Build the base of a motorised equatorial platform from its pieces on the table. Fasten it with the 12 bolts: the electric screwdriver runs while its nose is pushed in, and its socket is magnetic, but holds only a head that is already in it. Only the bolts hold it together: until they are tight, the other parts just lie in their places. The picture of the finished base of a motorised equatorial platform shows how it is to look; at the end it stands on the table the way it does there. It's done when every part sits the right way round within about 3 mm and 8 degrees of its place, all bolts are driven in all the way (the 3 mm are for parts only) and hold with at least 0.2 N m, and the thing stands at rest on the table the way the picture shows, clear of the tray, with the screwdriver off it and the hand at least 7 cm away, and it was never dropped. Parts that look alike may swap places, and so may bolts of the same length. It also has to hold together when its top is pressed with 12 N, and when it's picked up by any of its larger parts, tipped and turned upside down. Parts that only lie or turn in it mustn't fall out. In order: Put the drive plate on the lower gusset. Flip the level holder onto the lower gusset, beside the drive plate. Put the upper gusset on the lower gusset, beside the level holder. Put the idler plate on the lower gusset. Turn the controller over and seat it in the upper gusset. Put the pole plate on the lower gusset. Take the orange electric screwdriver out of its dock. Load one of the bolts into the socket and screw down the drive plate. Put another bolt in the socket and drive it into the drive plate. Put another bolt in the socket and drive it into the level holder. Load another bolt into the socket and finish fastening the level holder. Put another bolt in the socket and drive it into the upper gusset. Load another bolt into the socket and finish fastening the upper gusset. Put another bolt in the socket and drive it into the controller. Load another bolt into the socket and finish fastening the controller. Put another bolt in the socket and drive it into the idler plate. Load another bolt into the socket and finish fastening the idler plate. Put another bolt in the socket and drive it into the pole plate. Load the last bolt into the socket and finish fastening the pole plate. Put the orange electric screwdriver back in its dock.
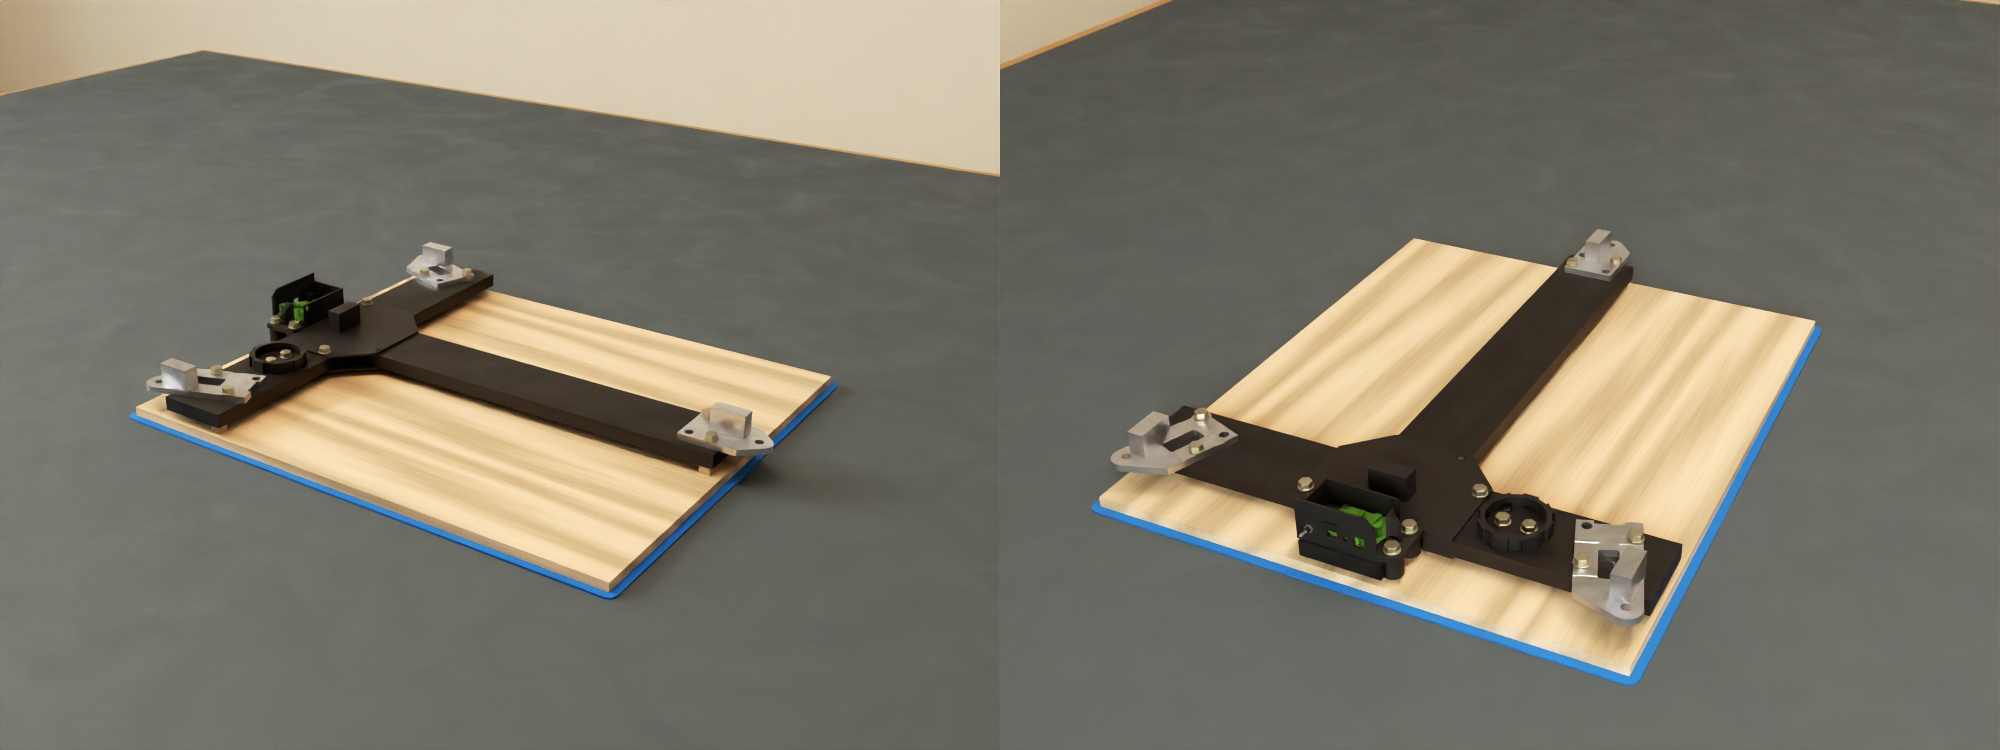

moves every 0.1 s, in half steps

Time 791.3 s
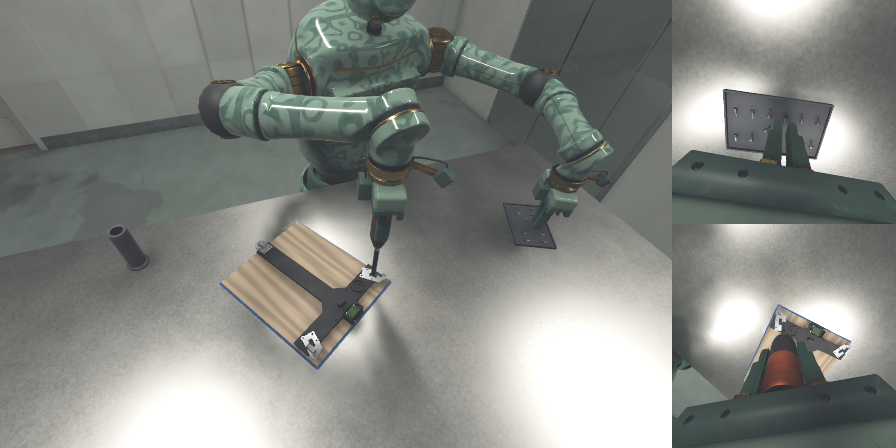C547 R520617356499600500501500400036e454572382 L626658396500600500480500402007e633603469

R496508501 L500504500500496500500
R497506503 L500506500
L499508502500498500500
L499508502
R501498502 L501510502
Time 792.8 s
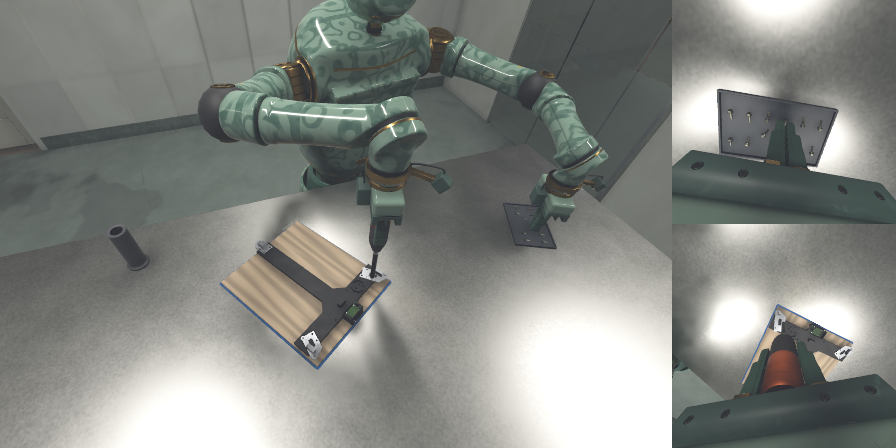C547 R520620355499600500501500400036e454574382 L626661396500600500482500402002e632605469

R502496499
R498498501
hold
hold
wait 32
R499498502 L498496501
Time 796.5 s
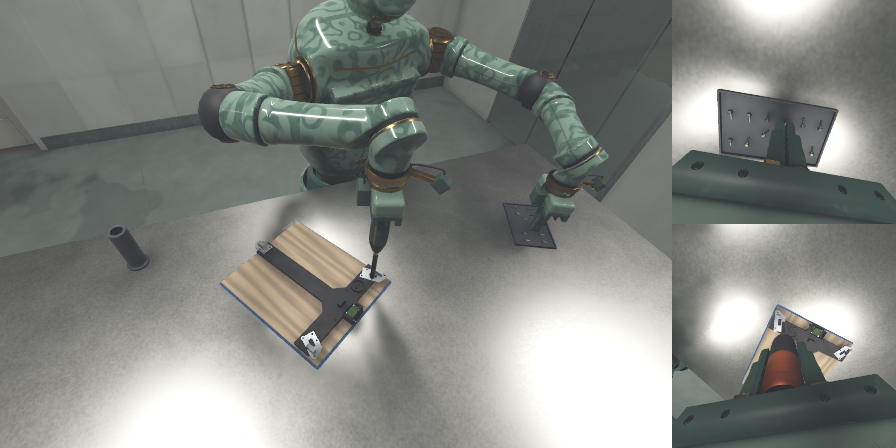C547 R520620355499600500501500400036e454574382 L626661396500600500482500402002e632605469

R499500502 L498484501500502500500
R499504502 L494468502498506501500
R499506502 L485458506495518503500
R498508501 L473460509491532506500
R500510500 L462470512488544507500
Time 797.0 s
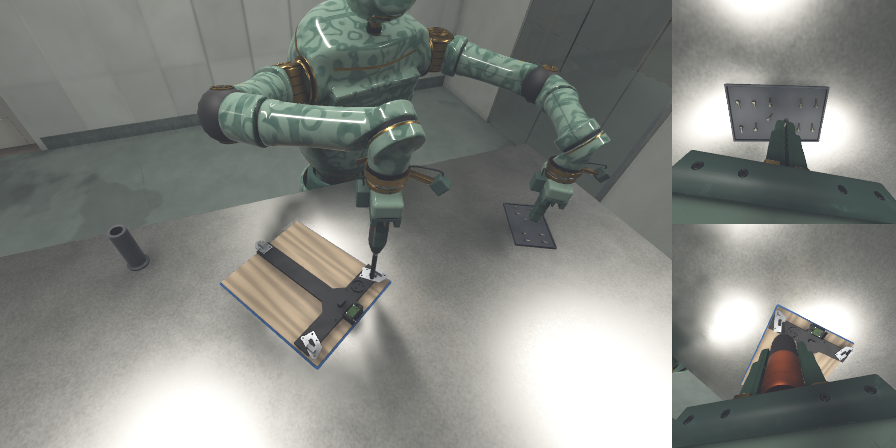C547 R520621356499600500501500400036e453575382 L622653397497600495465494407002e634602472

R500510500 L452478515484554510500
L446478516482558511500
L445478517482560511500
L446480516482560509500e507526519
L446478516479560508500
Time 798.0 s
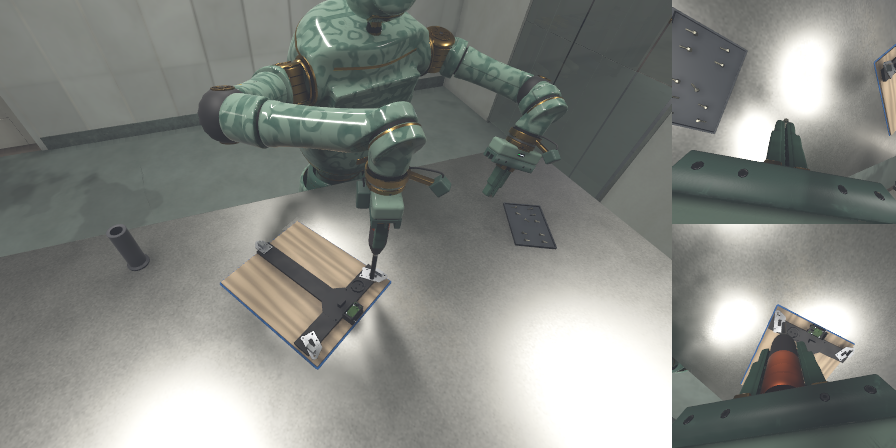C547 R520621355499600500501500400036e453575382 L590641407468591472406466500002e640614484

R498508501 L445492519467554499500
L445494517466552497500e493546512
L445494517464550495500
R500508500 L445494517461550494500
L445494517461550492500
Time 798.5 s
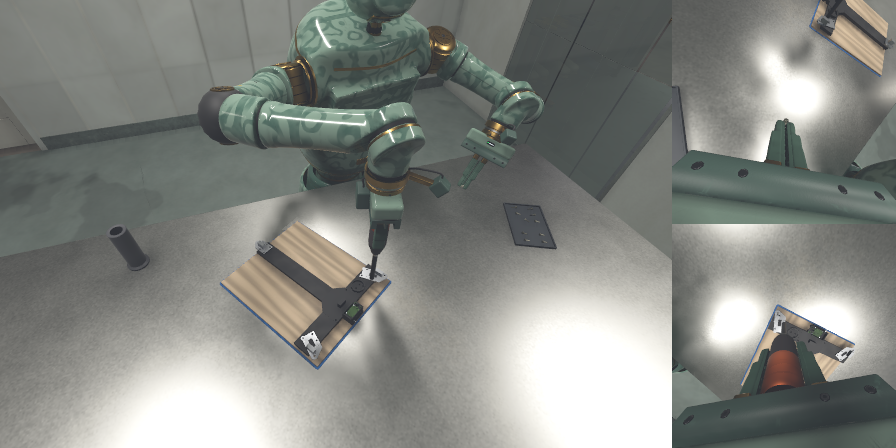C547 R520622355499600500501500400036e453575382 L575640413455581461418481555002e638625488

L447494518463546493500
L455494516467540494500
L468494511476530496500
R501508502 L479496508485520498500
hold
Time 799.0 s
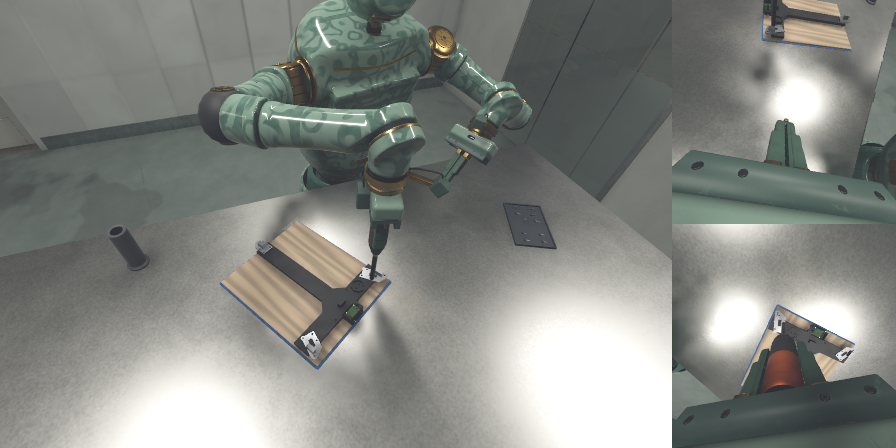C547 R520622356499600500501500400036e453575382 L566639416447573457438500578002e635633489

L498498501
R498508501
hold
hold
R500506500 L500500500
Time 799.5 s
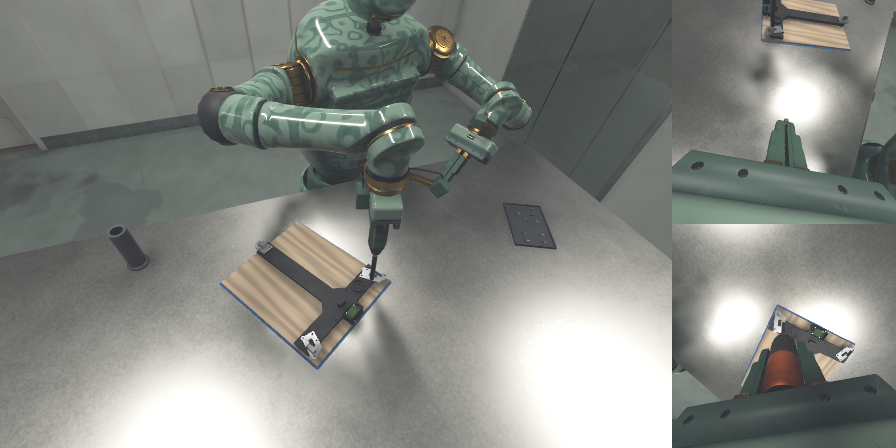C547 R520622356499600500501500400036e453575382 L566638416447573457438500578002e635633489

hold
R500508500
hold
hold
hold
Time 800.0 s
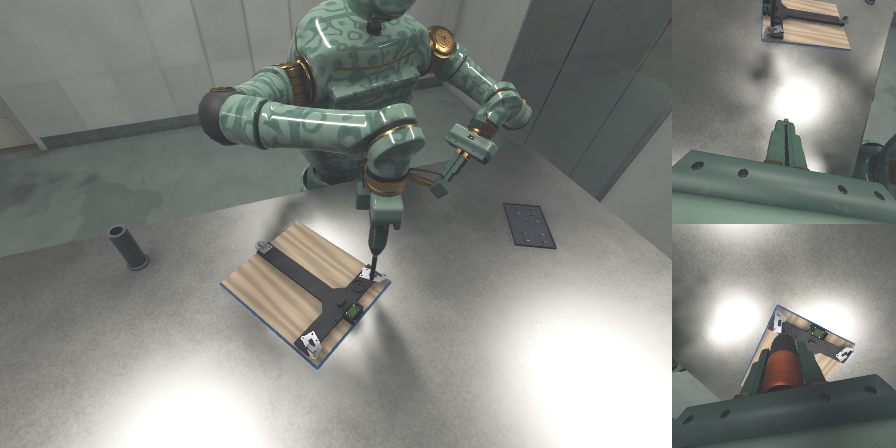C547 R520622355499600500501500400036e453575382 L566639416447573457438500578002e635633489

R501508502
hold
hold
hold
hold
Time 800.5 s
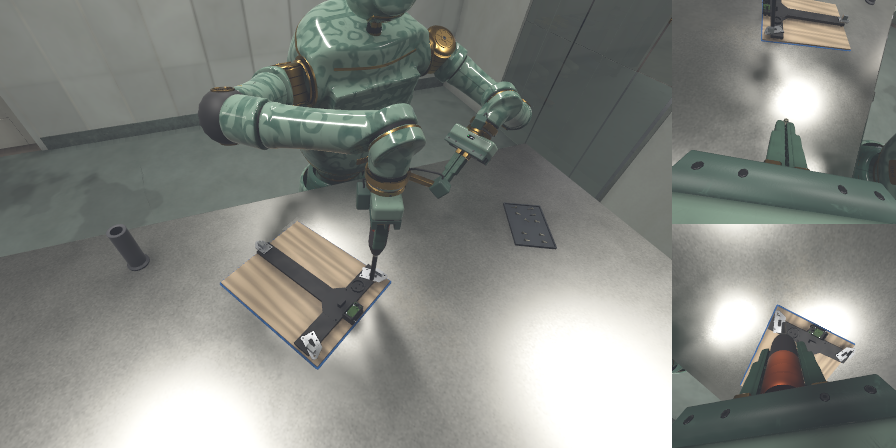C547 R520622356499600500501500400036e453575382 L566639416447573457438500578002e635633489

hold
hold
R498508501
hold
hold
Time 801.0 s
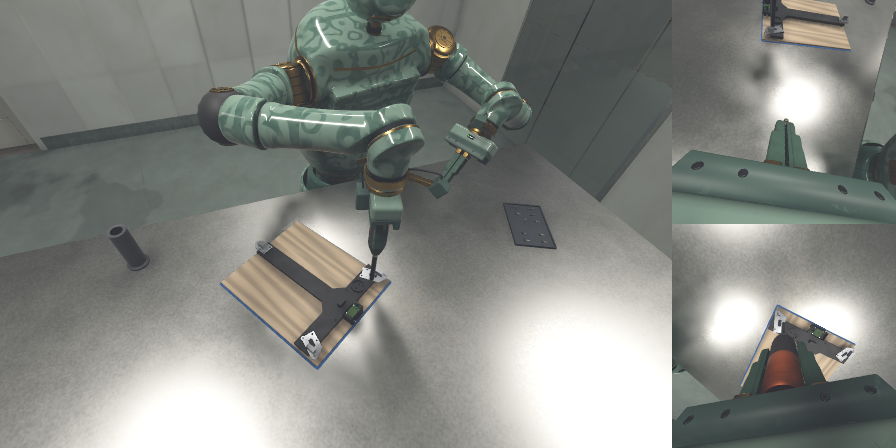C547 R520622355499600500501500400036e453576382 L566638416447573457438500578002e635633489

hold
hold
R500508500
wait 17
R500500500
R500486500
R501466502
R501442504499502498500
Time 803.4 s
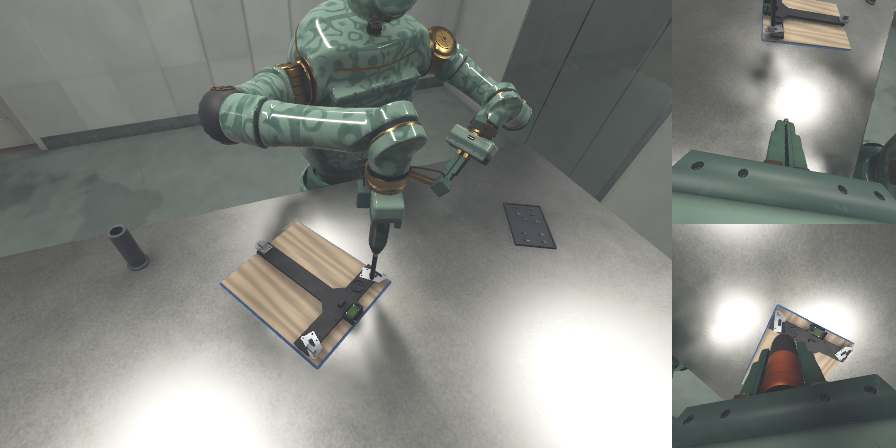C547 R520619355499600500501500400036e454574382 L566639416447573458438500578002e635633489

R511434520503504495500
R525446539510508491500
R539460560519514487500
R550472578524520481500
R556480586525522479500
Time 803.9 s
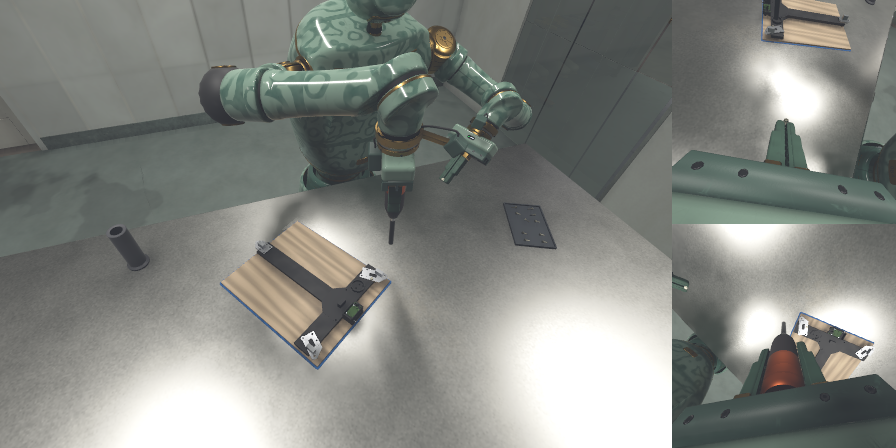C547 R528606368511599512490513401036e455567384 L566639416447573457438500578002e635633489

R557488588525520479500
R559494588527520478500
R558496586527522478500
R553498583527522478500
R548502578525520479500e493516496
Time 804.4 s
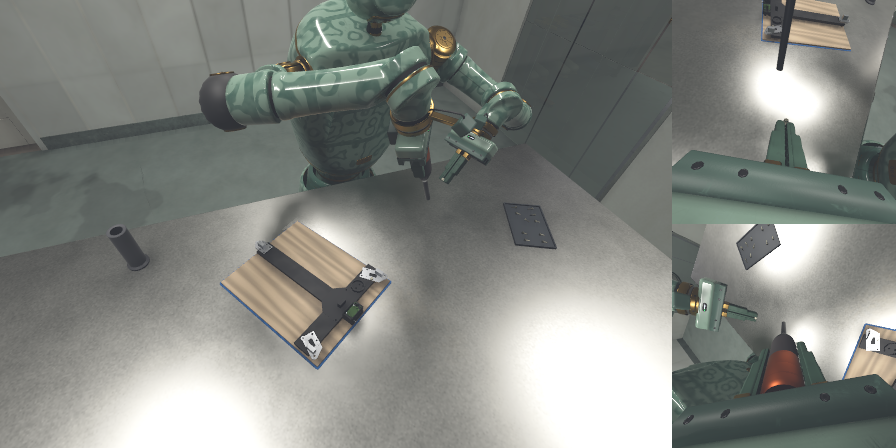C547 R544605391534589530476539411036e455570383 L566639416447573457438500578002e635633489

R540502564520516482500 Le496506499
R528502544513510488500
R516498527508506492500
hold
hold
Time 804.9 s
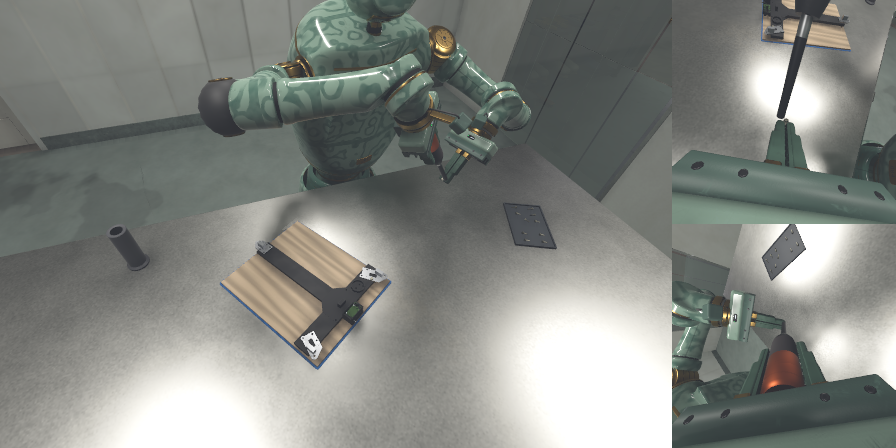C547 R551606401545581536473551419036e454572383 L566639416447573457438500578002e634634489

R499498502
hold
hold
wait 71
R497498503
R493498506
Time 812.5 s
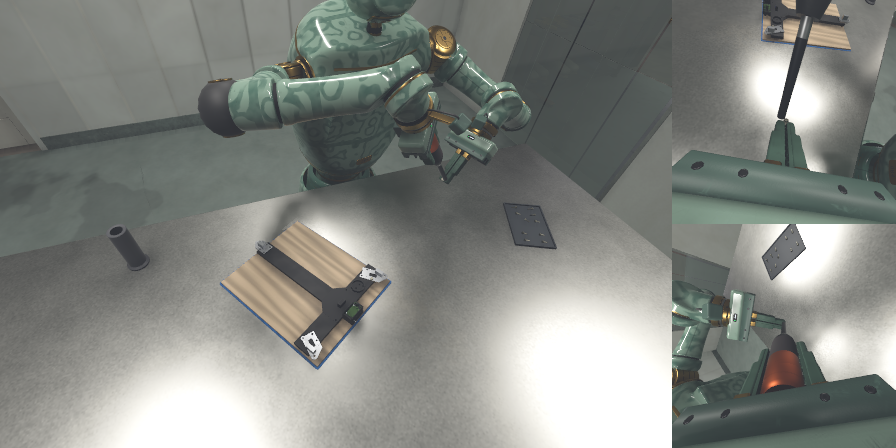C547 R551606402545581536473551419036e454572383 L566639416447573457438500578002e634634489

R492500508
R494502508
R497502505502500499500
R501502504
R499502504
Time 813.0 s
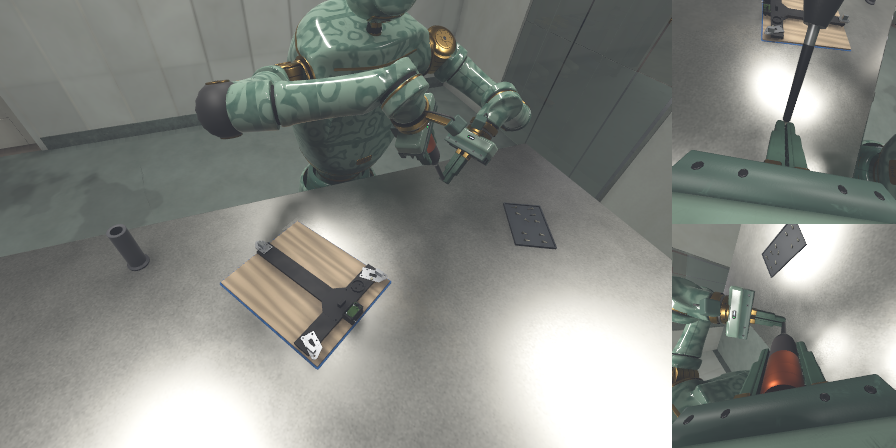C547 R550607403545581537473552419036e453573383 L566639416447573457438500578002e634634489

R498502507
R500500506 L498496501
R503498505
R505498503
R502500501
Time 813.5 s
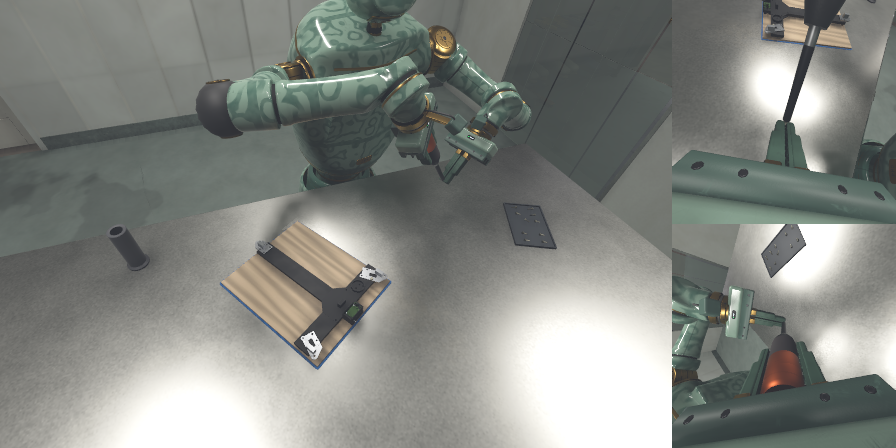C547 R550607403545582536473551419036e453572383 L566639416447574458438500578002e634634489

R500502500
R498502501
R497502503
R498500507
R500500506493488496500
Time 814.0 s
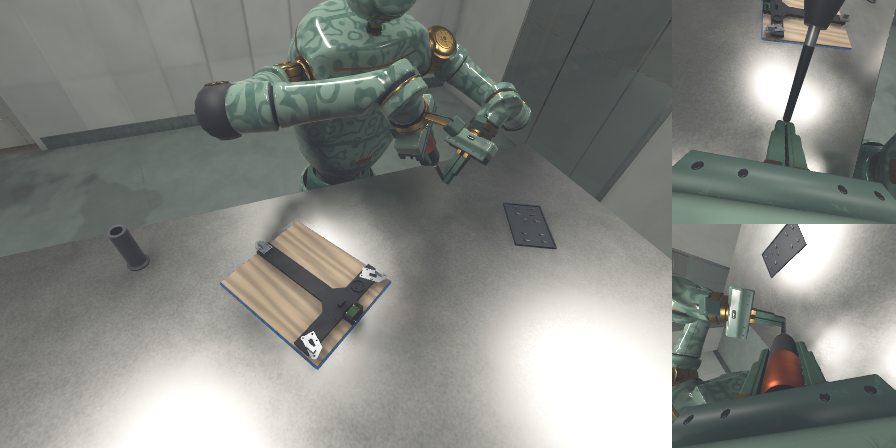C547 R550607403546581537473552419036e452573383 L566639416447574458438500578002e634634489

R503498503487474489500
R502500501479460483500
R502500501471448477500
R501500502468442473500
R501500502468440473500
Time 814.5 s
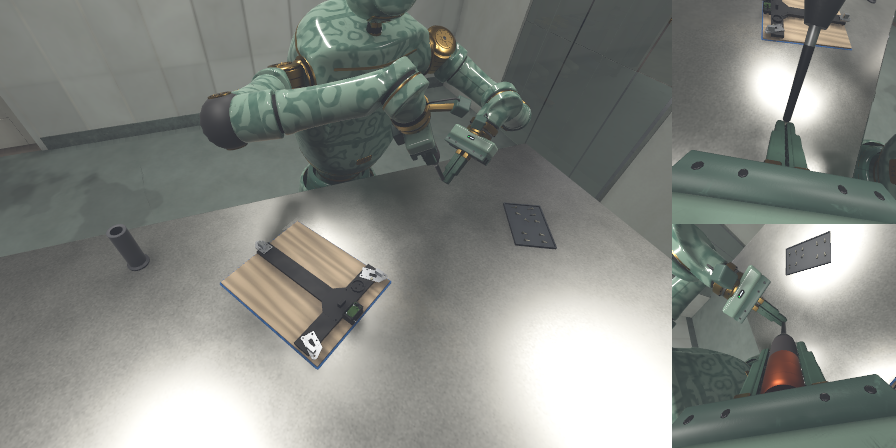C547 R550607403545581536516533407036e454578381 L566639416447574458438500578002e634634489

R502500501467440471500
R502500501470440473500
R503500503467440471500
R501500504470446475500e505518497
R501498502492482492500
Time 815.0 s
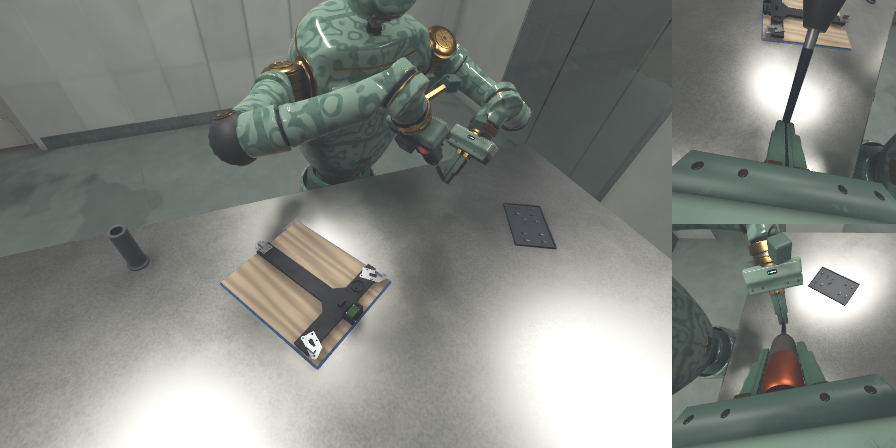C547 R549608403545581536568495427036e456585379 L566639416447573458438500578001e634634489

R501498502516526512500
R499500504529550521500
R499498504531556525500
R499498504534558526500
R499498504533556524500
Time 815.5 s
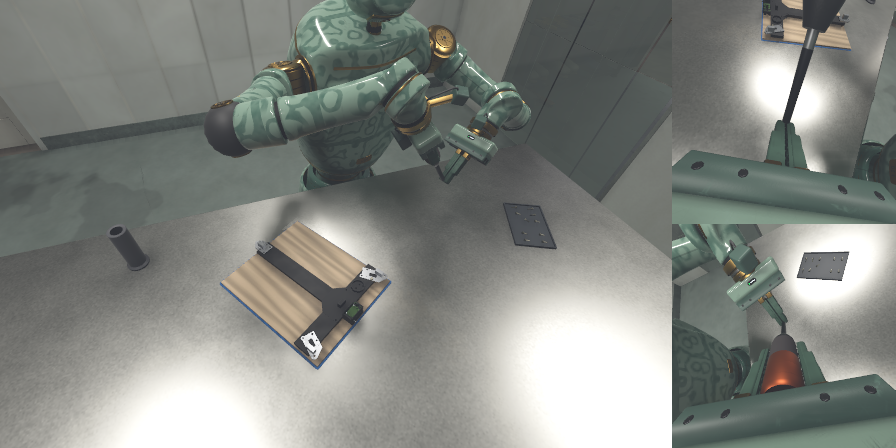C547 R550608403545581537530525408036e455580380 L566639416447573458438500578001e634634489

R499498504518534514500
R499498504505508503500
R501498502
R501498502499496498500
hold
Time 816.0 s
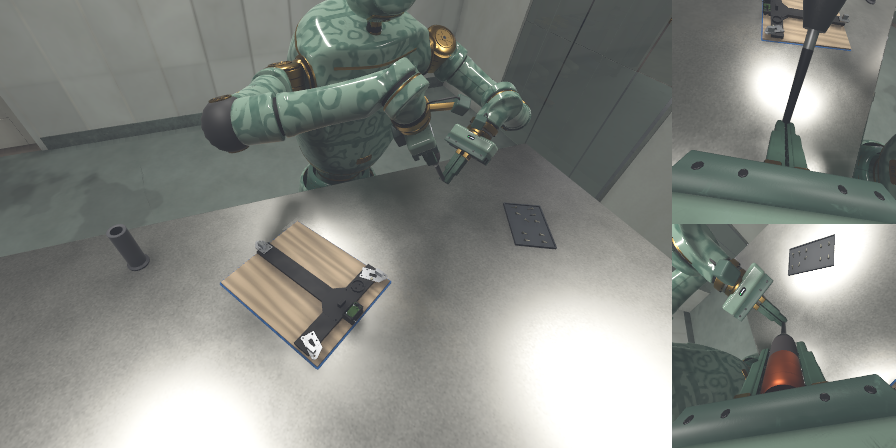C547 R550608403545581537515533407036e454578381 L566639416447573458438500578001e634634489

hold
hold
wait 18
L498498501498500501520
hold
L499500502500500500500
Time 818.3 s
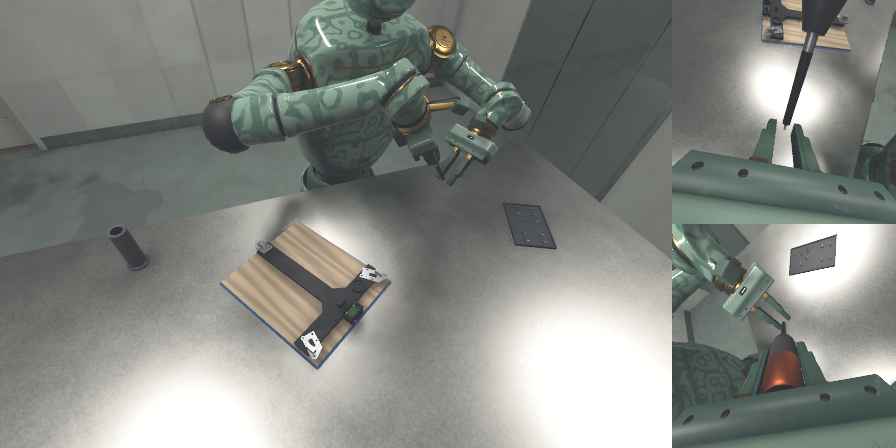C547 R550608403545581537516533407036e454579381 L566639416447573457438500578021e634634489

L501500502
hold
hold
hold
hold
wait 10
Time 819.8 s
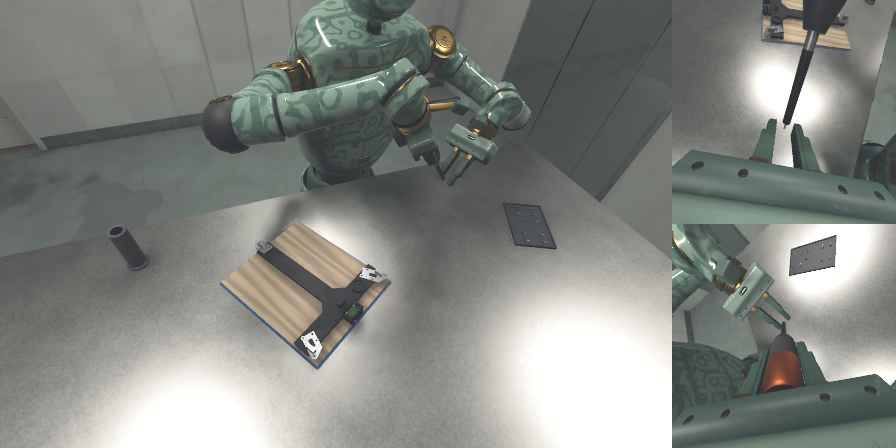C547 R550608403545581537516533407036e454579381 L566639416447573457438500578021e634634490

hold
hold
hold
hold
hold
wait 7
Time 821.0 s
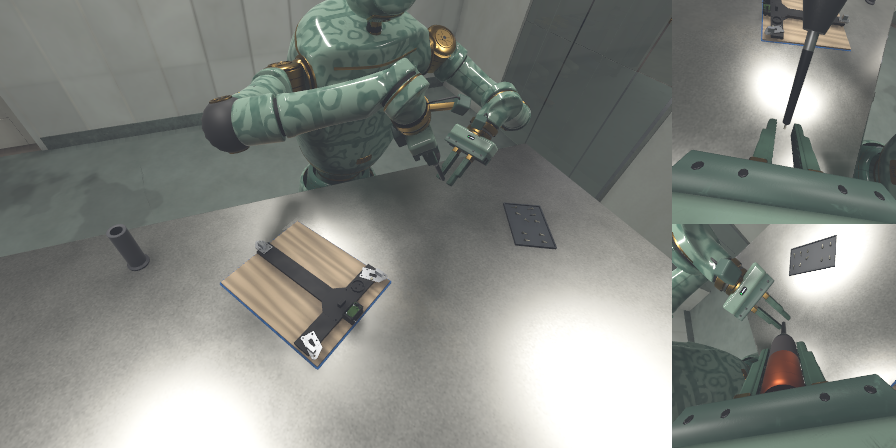C547 R550608403545581537516533407036e454579381 L566639416447573457438500578021e634634490

hold
hold
hold
hold
hold
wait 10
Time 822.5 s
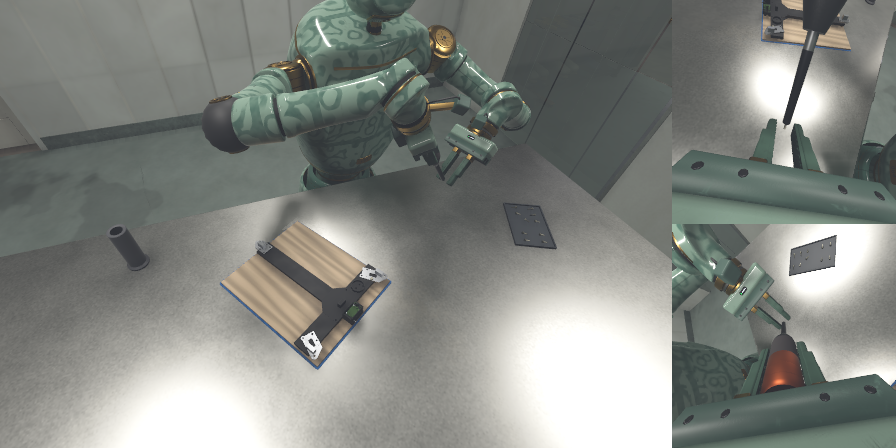C547 R550608403545581537516533407036e454579381 L566639416447573457438500578021e634634490

hold
hold
hold
hold
hold
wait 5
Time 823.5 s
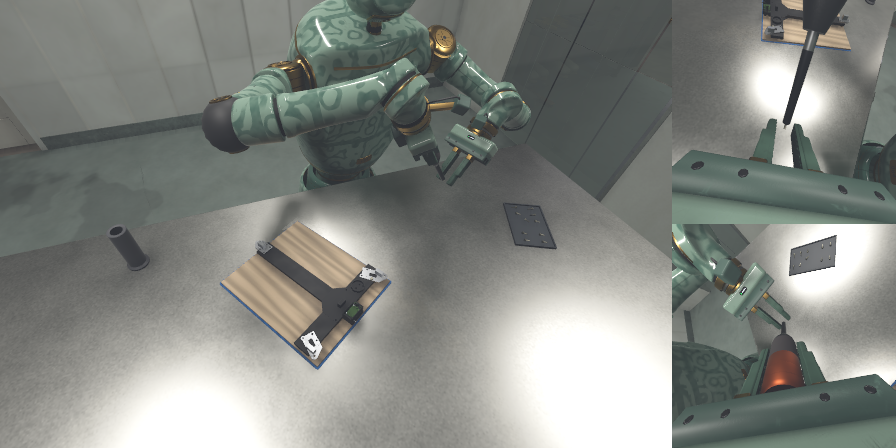C547 R550608403545581537516533407036e454579381 L566639416447573457438500578021e634634490

hold
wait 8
R498496501 L501498502
R492488494 L509490504499502498500
R483480484497502503500 L522486504500506494500
R468482465491502513500 L540492493505516486500
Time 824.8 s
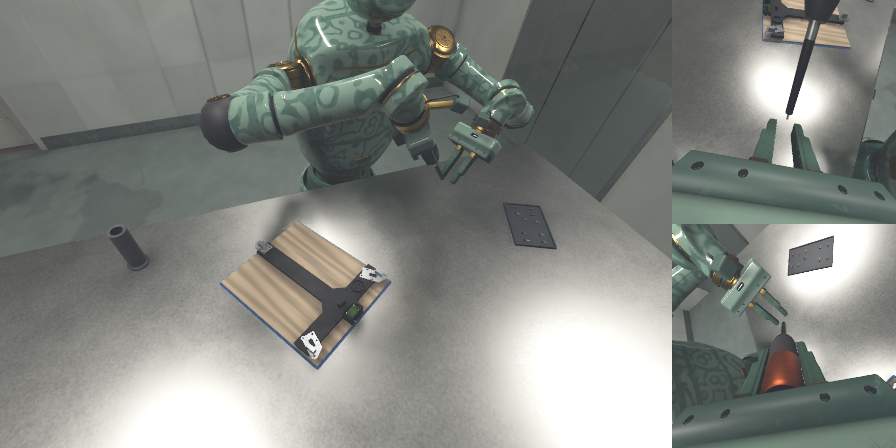C547 R548606401545582536515532407036e453578381 L568637417447574458439501579021e635632490

R454488444487502520500e489468511 L556500479506526478500
R446494430481504524500 L569508465506534469500e502460460
R440496425478504527500 L576512459507538465500
R439502419479504529500 L584516457509540464500
R441504419479504529500 L585518461507540465500
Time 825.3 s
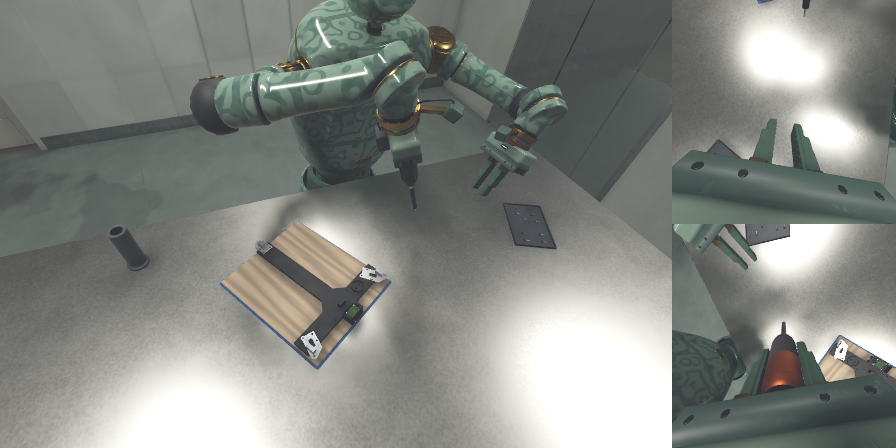C547 R534605382525595520506519402036e451571384 L588640408460589480470508595022e635620479

R439508421477504529500 L583522461507540463500
R440512425477504529500 L582526457507538463500
R447518435480504526500 L582530457507538463500
R460524451485502521500 L583532461507538463500
R478526473490500511500 L570536467506532467500
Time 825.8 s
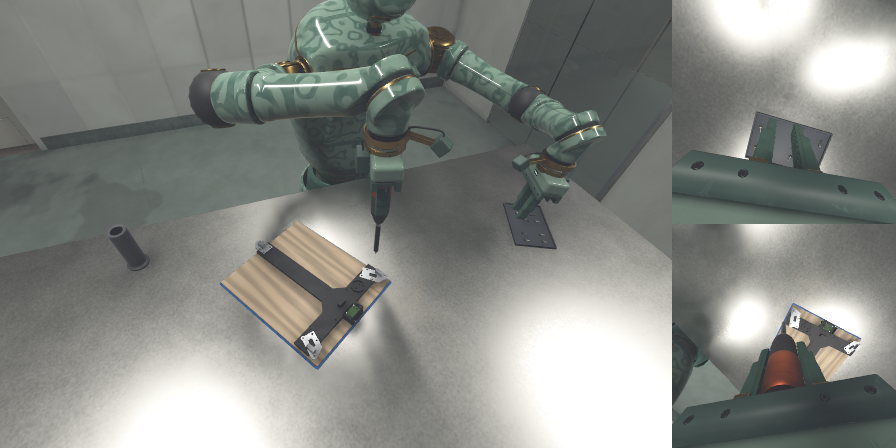C547 R519610364502600502500502400036e451569384 L612648397487599497510504599022e628613466

R489526490 L551540474503524474500e465520470
R496514499499500502500 L529538484500514484500
L513532494
L502518501499500496500
hold
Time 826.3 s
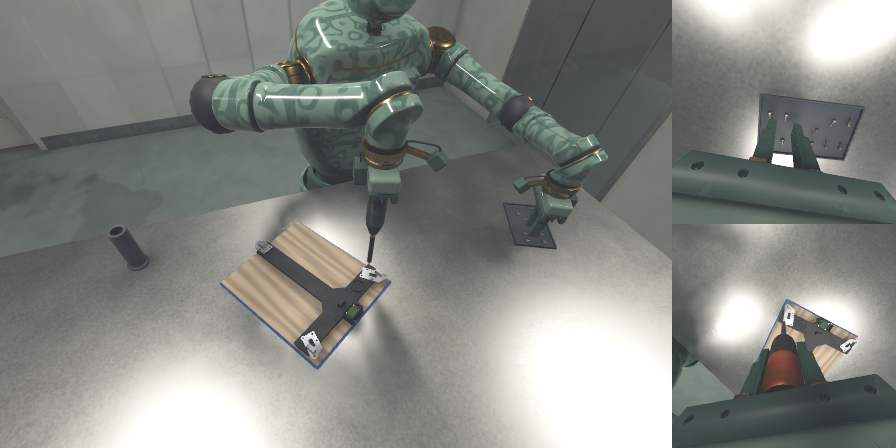C547 R518614362499600500501500400036e451571384 L620657393499600500522500598021e622618462

L498500501
hold
hold
hold
hold
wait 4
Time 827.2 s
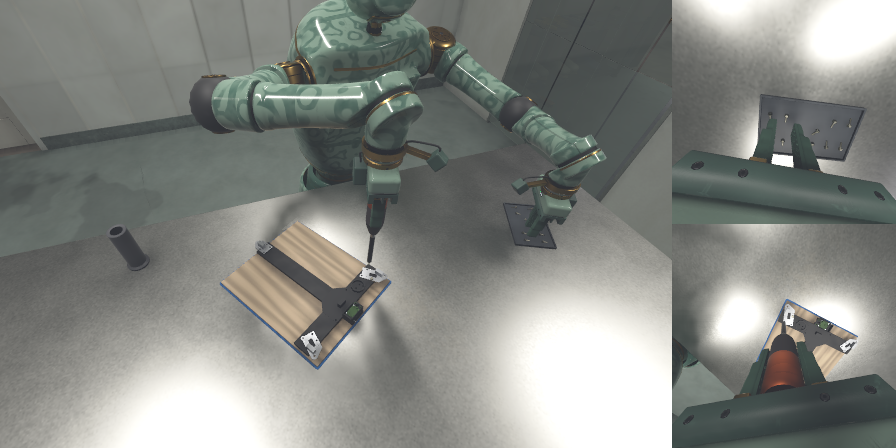C547 R518614362499600500501500400036e451571384 L620657393499600500522500598021e622618462

hold
hold
hold
hold
hold
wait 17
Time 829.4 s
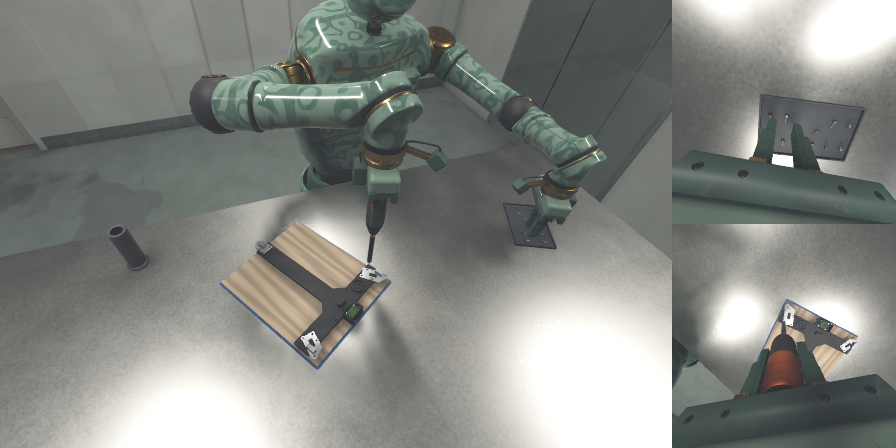C547 R518614362499600500501500400036e451571384 L620657393499600500522500598021e622618462

hold
hold
hold
hold
hold
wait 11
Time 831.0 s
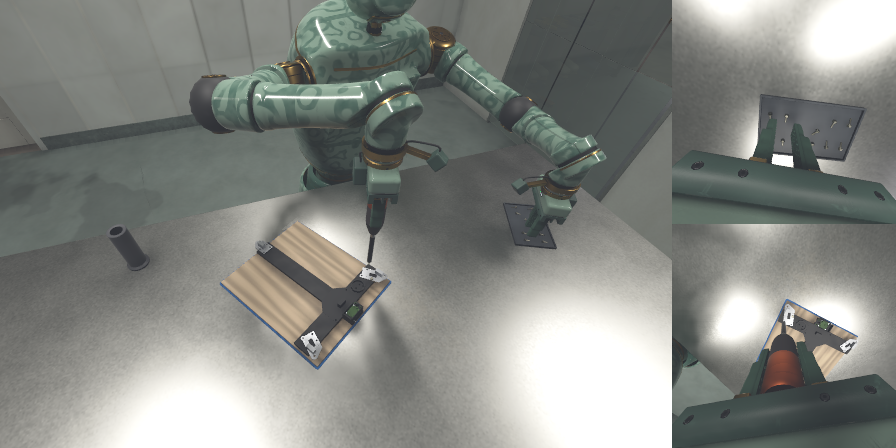C547 R518614362499600500501500400036e451571384 L620657393499600500522500598021e622618462

hold
hold
hold
hold
hold
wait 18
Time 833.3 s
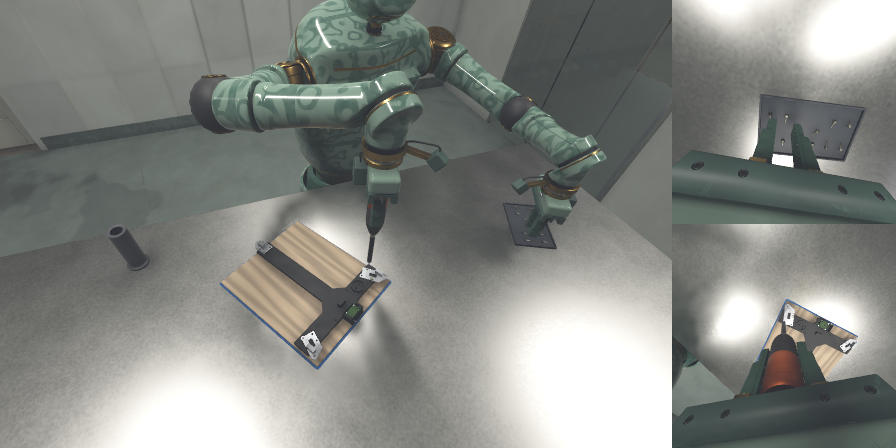C547 R518614362499600500501500400036e451571384 L620657393499600500522500598021e622618462

hold
hold
hold
hold
hold
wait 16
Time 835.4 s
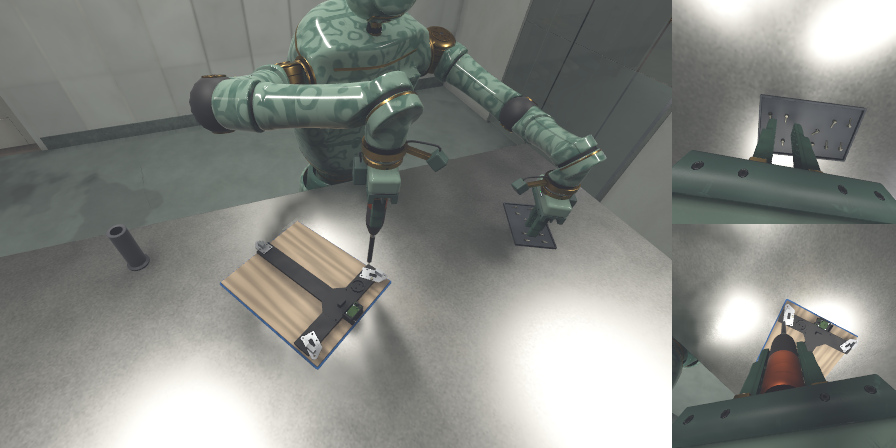C547 R518614362499600500501500400036e451571384 L620657393499600500522500598021e622618462

hold
hold
hold
hold
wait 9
R498498501 L501498502500500500487
